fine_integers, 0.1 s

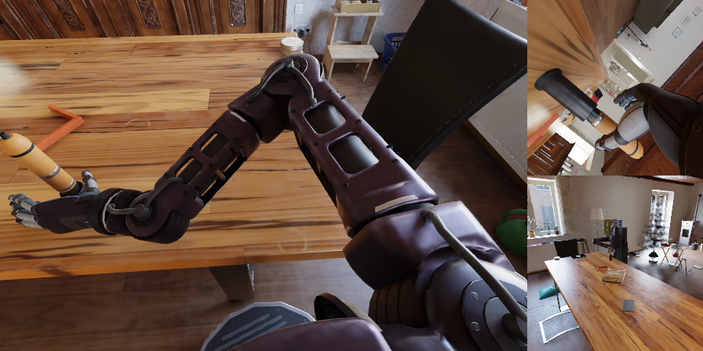R 441 184 125, 95 30 -7, -31 95 -7, 70, tips 13 1 105, 18 81 106, 3 84 105, -10 82 102, -23 81 89. Base. Head -24 53. Camera 119 -31 439, 55 -24 -80, -41 -91 0
44113,18426,12461,-3062,16163,1859,6950,1295,62,10538,1751,8141,10589,343,8404,10525,-1040,8218,10213,-2280,8127,8920,0,0,0,-4190,9263

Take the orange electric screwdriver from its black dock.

47244,19073,12473,-3066,16168,1875,6794,1297,186,10555,1758,8139,10587,324,8433,10530,-1045,8194,10216,-2336,8289,8864,6,-11,0,-4188,9263
